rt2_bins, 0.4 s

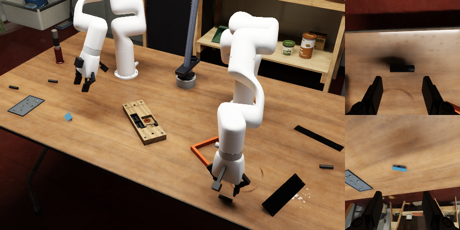R 455 -282 162, 34 -21 -92, 38 92 -7, 62. L 634 481 70, 0 0 -100, -3 -100 0, 62. Camera 1548 773 1049, -71 -39 -58, -48 88 0

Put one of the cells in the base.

0 145 109 68 125 94 103 77 128 128 128 128 128 128 77
